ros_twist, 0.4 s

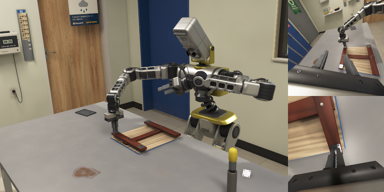R 478 -329 809, 0 1 -100, 100 -8 -1, 6. L 421 49 1115, 31 -87 -37, -87 -10 -49, 50. Base. Camera 1451 1092 1529, -62 -73 -29, -75 66 -5

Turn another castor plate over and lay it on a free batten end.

right_twist: {linear: {x: -0.003, y: 0.000, z: -0.010}, angular: {x: 0.00, y: 0.00, z: 0.00}}
right_gripper: {position: 0.000}
left_twist: {linear: {x: 0.000, y: 0.000, z: 0.000}, angular: {x: 0.00, y: 0.00, z: 0.00}}
left_gripper: {position: 0.050}
cmd_vel: {linear: {x: 0.000, y: 0.000}, angular: {z: 0.000}}
